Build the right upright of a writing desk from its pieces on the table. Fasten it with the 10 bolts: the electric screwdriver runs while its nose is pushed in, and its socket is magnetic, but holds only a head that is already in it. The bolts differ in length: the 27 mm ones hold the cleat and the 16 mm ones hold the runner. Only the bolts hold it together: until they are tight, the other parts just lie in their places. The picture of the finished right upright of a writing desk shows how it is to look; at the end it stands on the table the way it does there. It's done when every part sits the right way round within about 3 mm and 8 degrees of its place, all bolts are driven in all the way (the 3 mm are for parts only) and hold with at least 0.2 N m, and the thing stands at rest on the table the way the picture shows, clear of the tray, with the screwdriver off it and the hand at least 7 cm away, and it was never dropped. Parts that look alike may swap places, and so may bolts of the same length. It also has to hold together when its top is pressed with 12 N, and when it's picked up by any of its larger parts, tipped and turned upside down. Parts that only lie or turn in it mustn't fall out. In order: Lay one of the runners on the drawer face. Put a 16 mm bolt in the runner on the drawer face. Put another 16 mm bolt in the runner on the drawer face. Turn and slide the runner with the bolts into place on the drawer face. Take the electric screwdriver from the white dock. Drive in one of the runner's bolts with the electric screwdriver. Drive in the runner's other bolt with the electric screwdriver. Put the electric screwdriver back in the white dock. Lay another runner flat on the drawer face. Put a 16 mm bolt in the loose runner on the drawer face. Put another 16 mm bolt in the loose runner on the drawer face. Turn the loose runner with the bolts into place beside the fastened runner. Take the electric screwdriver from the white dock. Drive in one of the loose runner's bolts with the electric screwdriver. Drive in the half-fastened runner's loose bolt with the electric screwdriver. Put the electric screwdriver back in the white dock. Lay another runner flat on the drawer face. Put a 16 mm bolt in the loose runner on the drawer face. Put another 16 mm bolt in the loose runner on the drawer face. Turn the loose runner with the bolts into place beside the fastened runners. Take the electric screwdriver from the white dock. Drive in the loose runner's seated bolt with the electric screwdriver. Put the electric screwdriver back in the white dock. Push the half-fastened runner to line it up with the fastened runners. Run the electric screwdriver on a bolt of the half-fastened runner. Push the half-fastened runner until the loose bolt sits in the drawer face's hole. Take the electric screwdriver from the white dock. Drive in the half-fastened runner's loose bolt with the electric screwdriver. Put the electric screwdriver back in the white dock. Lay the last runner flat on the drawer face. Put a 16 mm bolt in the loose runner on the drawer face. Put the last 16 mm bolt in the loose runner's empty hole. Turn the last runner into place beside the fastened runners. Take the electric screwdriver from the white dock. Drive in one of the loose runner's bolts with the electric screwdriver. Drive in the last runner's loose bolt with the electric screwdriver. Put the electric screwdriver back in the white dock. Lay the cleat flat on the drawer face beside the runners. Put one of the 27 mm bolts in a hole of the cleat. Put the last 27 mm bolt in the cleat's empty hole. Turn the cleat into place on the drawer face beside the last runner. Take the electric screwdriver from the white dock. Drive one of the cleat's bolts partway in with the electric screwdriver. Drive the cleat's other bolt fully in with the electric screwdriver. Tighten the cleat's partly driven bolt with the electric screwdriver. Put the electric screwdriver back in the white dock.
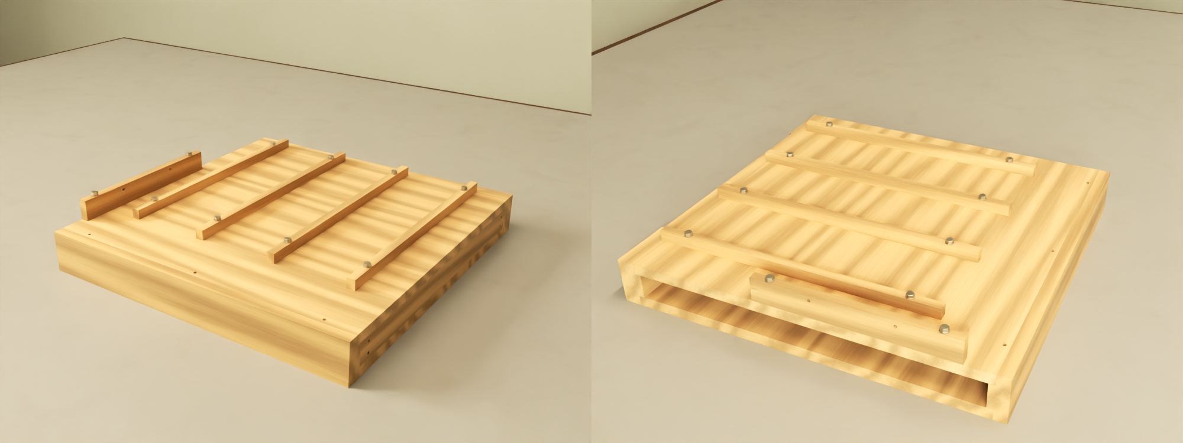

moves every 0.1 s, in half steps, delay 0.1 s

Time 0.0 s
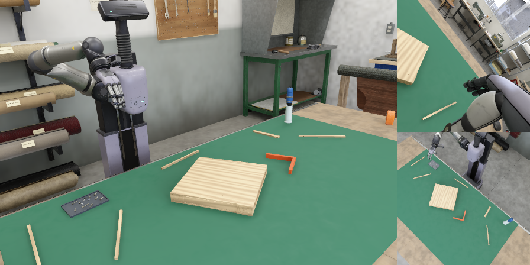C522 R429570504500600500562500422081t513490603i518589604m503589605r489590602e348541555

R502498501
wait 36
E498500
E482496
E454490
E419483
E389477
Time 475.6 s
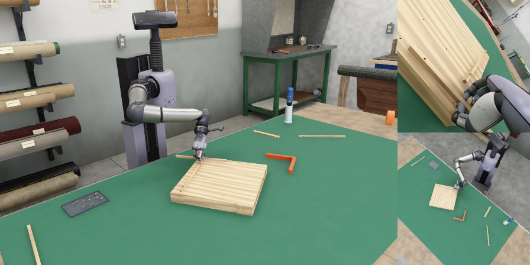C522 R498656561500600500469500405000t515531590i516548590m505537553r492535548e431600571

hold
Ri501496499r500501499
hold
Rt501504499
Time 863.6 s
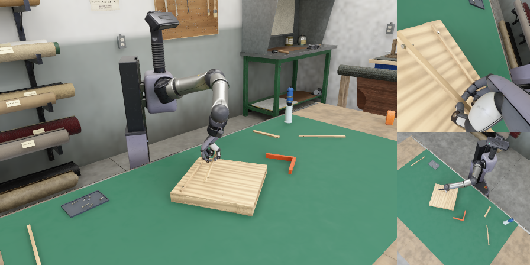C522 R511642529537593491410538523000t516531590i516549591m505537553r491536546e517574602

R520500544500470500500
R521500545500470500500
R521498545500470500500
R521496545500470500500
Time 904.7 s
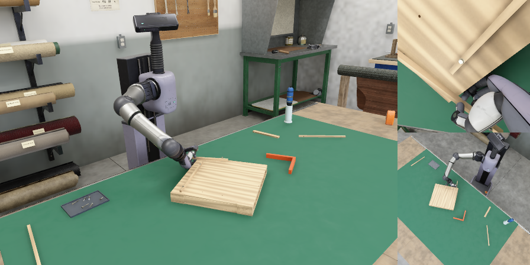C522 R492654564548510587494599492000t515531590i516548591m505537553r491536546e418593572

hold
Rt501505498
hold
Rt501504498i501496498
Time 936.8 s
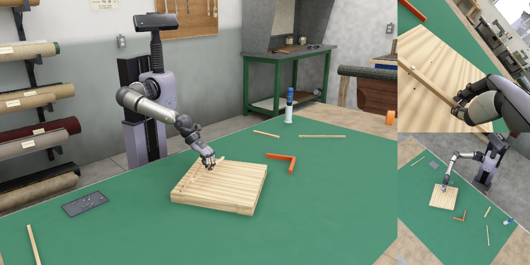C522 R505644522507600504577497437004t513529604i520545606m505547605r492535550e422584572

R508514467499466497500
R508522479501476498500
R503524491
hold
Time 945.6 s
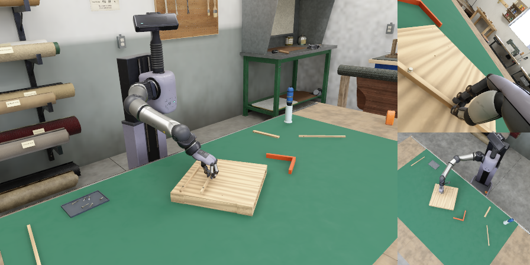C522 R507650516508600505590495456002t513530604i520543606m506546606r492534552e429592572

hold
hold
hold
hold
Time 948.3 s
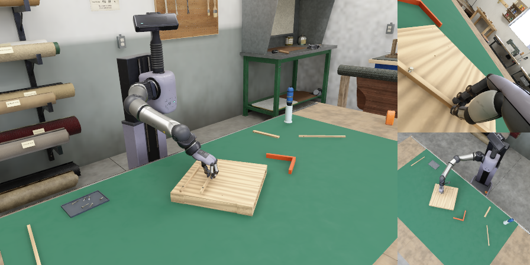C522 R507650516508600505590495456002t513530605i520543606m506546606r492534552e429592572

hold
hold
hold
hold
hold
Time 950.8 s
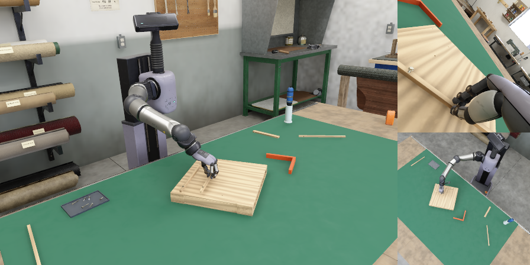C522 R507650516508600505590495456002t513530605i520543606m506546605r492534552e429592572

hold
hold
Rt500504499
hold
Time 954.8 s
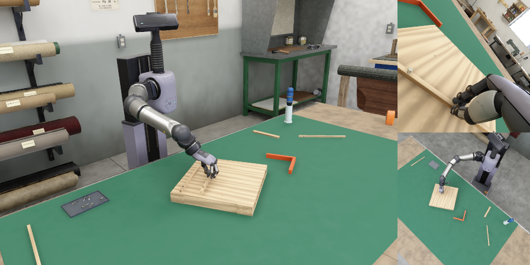C522 R507650516508600505590495456002t513530605i520543606m506546605r492534552e429592572

R499508504e498516499
R499512502
R499510502
hold
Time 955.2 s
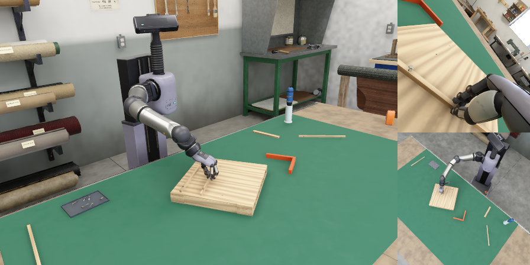C522 R507651516508600505590495456002t513530605i520543606m506546605r492534552e429593572

hold
hold
hold
hold
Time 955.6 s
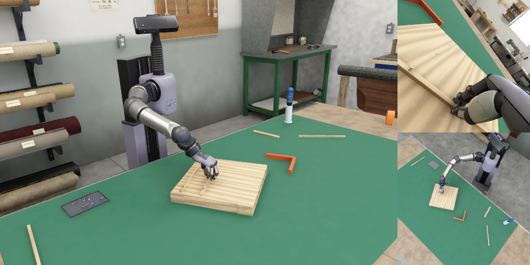C522 R507652516508600505590495456002t513530605i520543606m506546605r492534552e429594571

hold
hold
hold
hold
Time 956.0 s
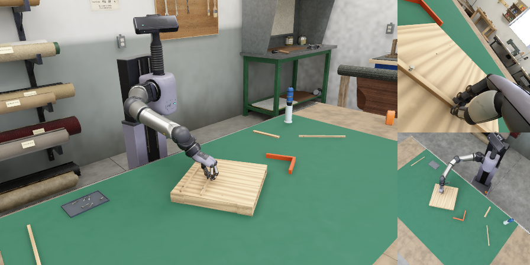C522 R507652516508600505590495456002t513530605i520543606m506546605r492534552e429594571

hold
hold
hold
hold
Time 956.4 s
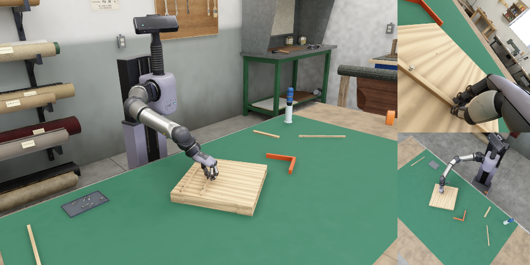C522 R507652516508600505590495456002t513530605i520543606m506546605r492534552e429594572

hold
hold
hold
hold
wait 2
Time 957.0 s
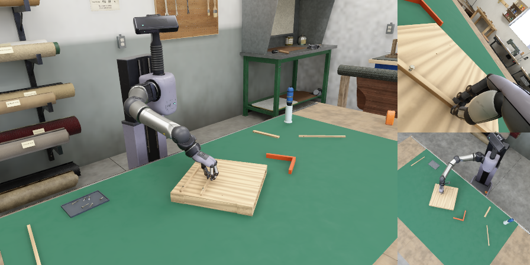C522 R507652516508600505590495456002t513530605i520543606m506546605r492534552e429594572

hold
hold
hold
hold
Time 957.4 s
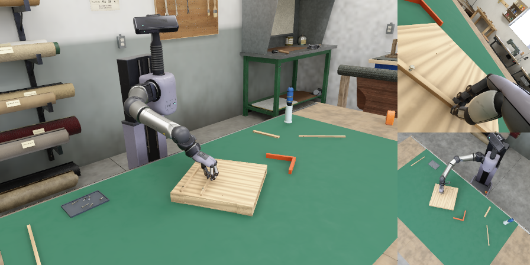C522 R507652516508600505590495456002t513530605i520543606m506546605r492534552e429594572

hold
hold
hold
hold
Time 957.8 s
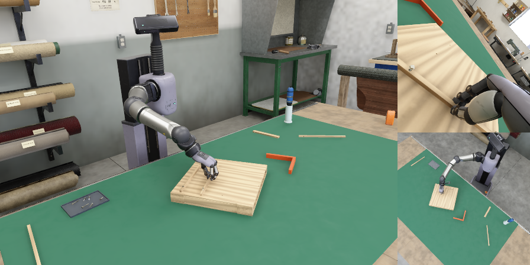C522 R507652516508600505590495456002t513530605i520543606m506546605r492534552e429594572

hold
hold
hold
hold
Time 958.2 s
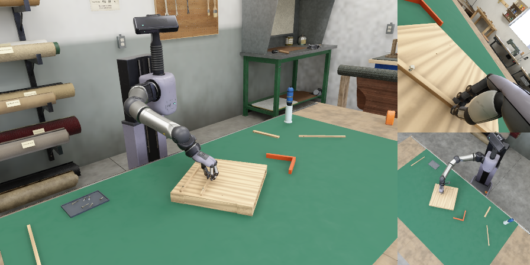C522 R507652516508600505590495456002t513530605i520543606m506546605r492534552e429594572

hold
hold
hold
hold
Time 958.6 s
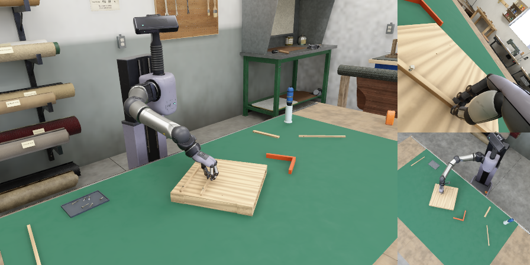C522 R507652516508600505590495456002t513530605i520543606m506546605r492534552e429594572

hold
hold
hold
hold
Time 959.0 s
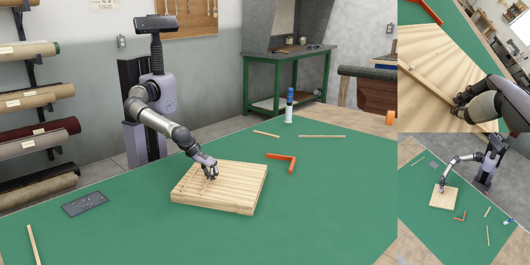C522 R507652516508600505590495456002t513530605i520543606m506546605r492534552e429594572

hold
hold
hold
hold
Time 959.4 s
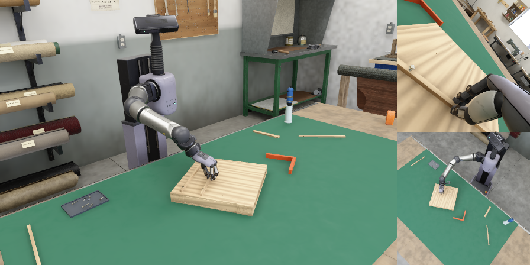C522 R507652516508600505590495456002t513530605i520543606m506546605r492534552e429594572

hold
hold
hold
hold
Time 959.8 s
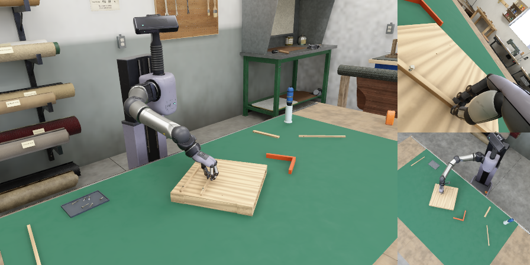C522 R507652516508600505590495456002t513530605i520543606m506546605r492534552e429594572

hold
hold
hold
hold
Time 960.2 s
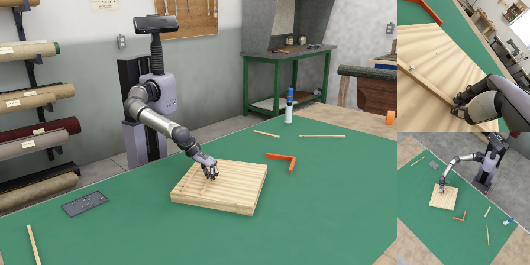C522 R507652516508600505590495456002t513530605i520543606m506546605r492534552e429594572

hold
hold
hold
hold
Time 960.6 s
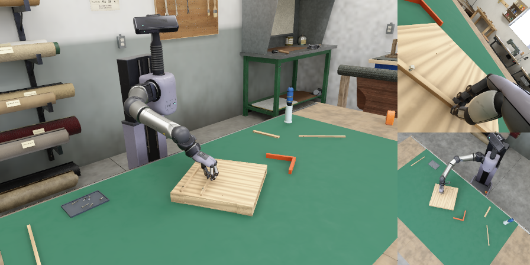C522 R507652516508600505590495456002t513530605i520543606m506546605r492534552e429594572

hold
hold
hold
hold
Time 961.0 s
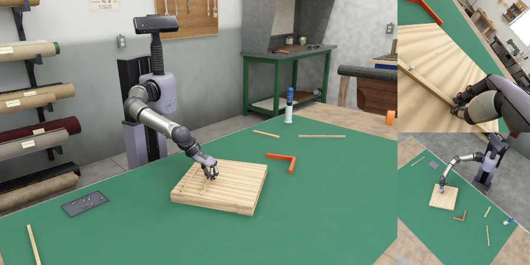C522 R507652516508600505590495456002t513530605i520543606m506546605r492534552e429594572

hold
hold
hold
hold
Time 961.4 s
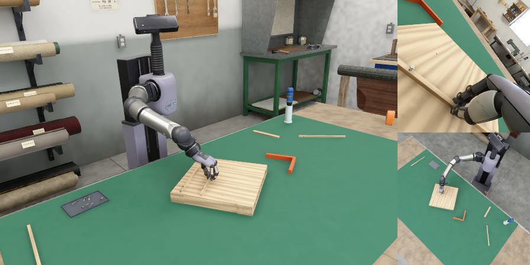C522 R507652516508600505590495456002t513530605i520543606m506546605r492534552e429594572

hold
hold
hold
hold
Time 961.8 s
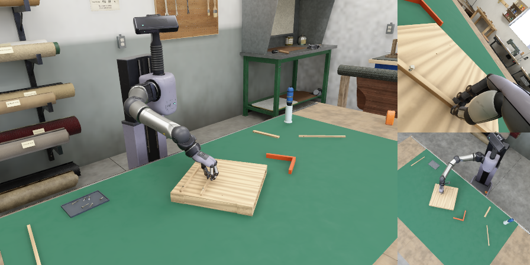C522 R507652516508600505590495456002t513530605i520543606m506546605r492534552e429594572

R501498503500502500500t500503499
R501498503500504500500
R501498503500506500500r500500501
R501498503500506500500
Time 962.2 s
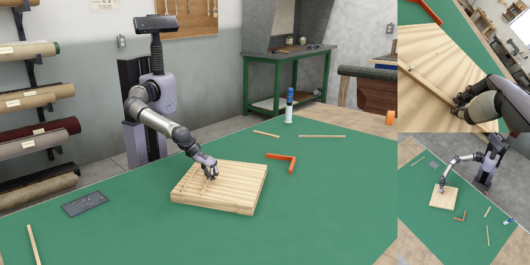C522 R507652516508600505589495456002t513530605i520543606m506546605r492534552e429594572

hold
R501498503500504500500
Ri500499499
hold
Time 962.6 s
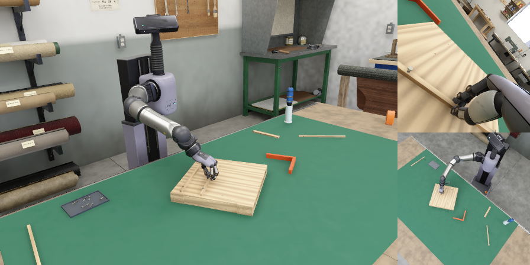C522 R507652516508600505588496453002t512530605i520542606m506546605r492534553e428593572

Rt501503499
hold
Rt500502500
Rt500501500
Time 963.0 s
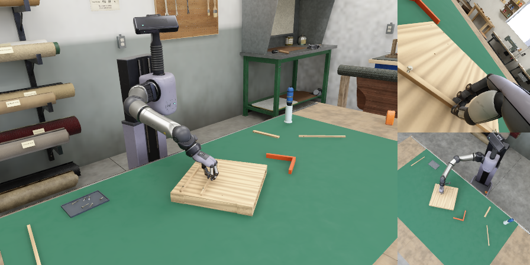C522 R507652516508600505588496453001t513531604i520542605m506545605r492534553e428593572

hold
hold
R499498502
hold
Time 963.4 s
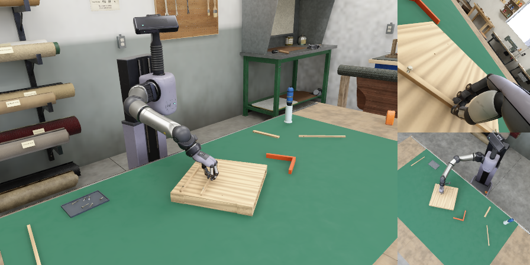C522 R507652516508600505588496453001t513530604i520542605m506545605r492534553e428593572

hold
hold
hold
hold
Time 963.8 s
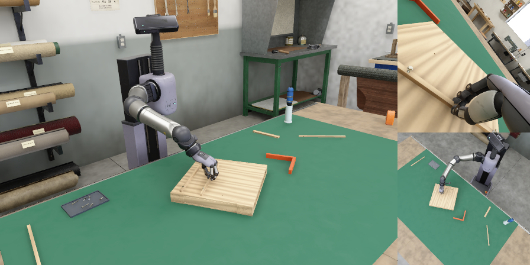C522 R507652516508600505588496452001t513530604i520542605m506545605r492534553e428593572

hold
hold
hold
hold
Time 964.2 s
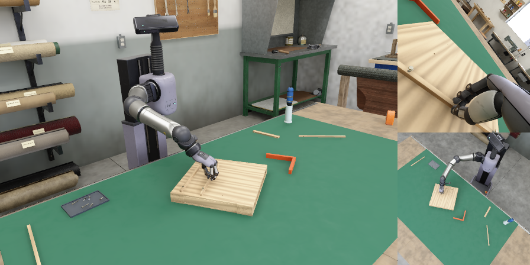C522 R507652516508600505588495452001t513530604i520542605m506545605r492534553e428593572

hold
hold
hold
hold
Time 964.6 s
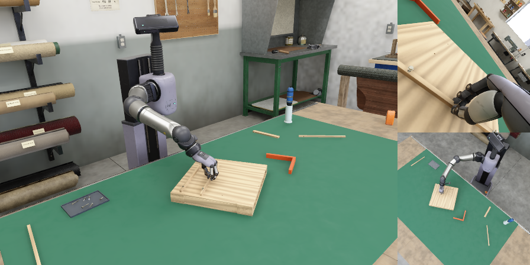C522 R507652516508600505588496452000t513531604i520542605m506545605r492534553e428593572

hold
hold
hold
hold
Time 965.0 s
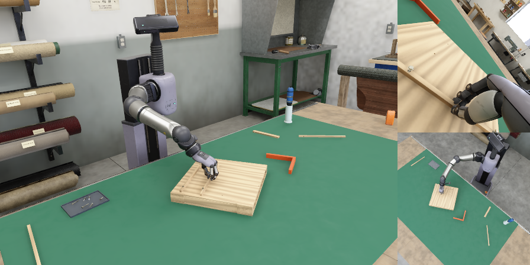C522 R507652516508600505588496452000t513531604i520542605m506545605r492534553e428593572

hold
hold
hold
hold
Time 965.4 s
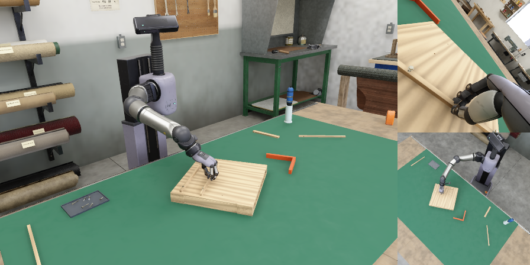C522 R507652516508600505588496452000t513531604i520542605m506545605r492534553e428593572

hold
hold
hold
hold
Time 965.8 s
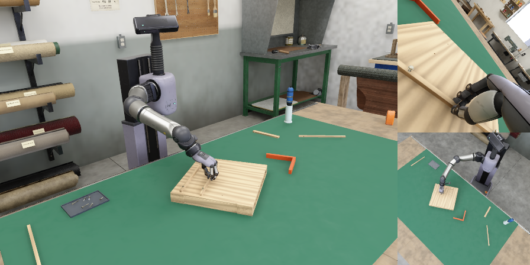C522 R507652516508600505588496452000t513531604i520542605m506545605r492534553e428593572

hold
hold
hold
hold
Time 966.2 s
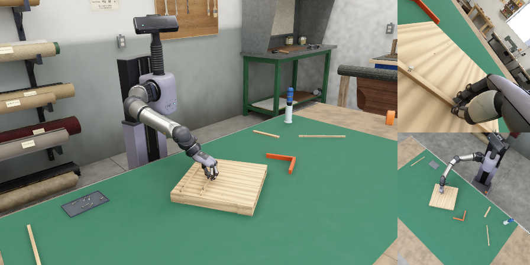C522 R507652516508600505588496452000t513531604i520542605m506545605r492534553e428593572

hold
hold
hold
hold
